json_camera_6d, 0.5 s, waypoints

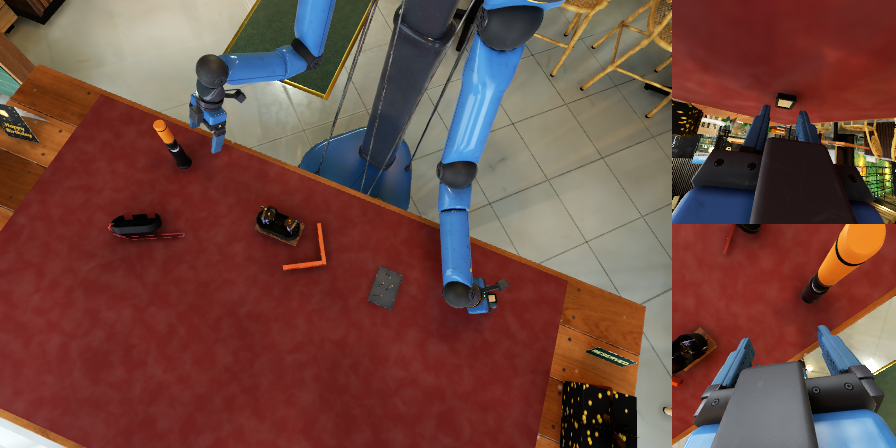R -373 -252 1081, -34 51 79, -66 -73 18, 92. L 463 222 1141, 65 19 73, -7 -95 31, 39. Base. Camera 1154, 7 -31 -95
{"right": {"position": [-0.373, -0.252, 1.081], "rotation": [-0.668, 0.459, -0.585, -0.660, -0.729, 0.183], "gripper": 0.092}, "left": {"position": [0.463, 0.222, 1.141], "rotation": [-0.754, 0.251, 0.607, -0.069, -0.949, 0.307], "gripper": 0.039}, "base": [0.000, 0.000, 0.000]}

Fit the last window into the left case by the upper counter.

{"right": {"position": [-0.373, -0.252, 1.081], "rotation": [-0.668, 0.459, -0.585, -0.660, -0.729, 0.183], "gripper": 0.092}, "left": {"position": [0.476, 0.227, 1.156], "rotation": [-0.754, 0.244, 0.610, -0.059, -0.950, 0.306], "gripper": 0.039}, "base": [0.000, 0.000, 0.000]}
